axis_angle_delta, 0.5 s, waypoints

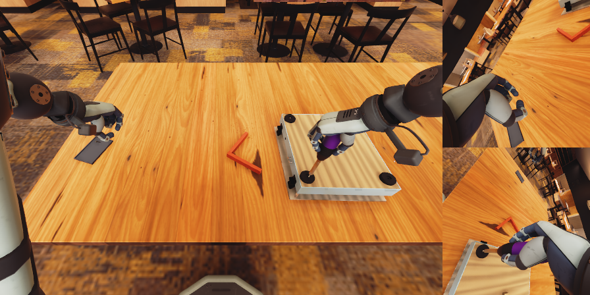R 414 -239 214, 8 -15 -99, 50 86 -9, 24, tips 13 17 105, 18 53 105, 4 55 105, -11 48 102. L 472 267 202, 0 0 -100, -97 26 0, 4, tips 14 -27 90, 15 -52 91, 6 -36 62, -8 -34 55. Base. Head 0 50. Camera 131 -1 557, 64 0 -77, 0 -100 0

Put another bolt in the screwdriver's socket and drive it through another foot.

right position: 0.3 -0.1 -0.3; gripper: 0.9; thumb: 0.0 2.1 -0.6; index: 0.0 -0.8 -0.3; middle: 0.0 -1.1 -0.5; ring: 0.0 0.0 0.0
left position: 0.0 0.0 0.0; gripper: 0.4; thumb: 0.0 0.0 0.0; index: 0.0 0.0 0.0; middle: 0.0 0.0 0.0; ring: 0.0 0.0 0.0
base: 0.0 0.0 0.0
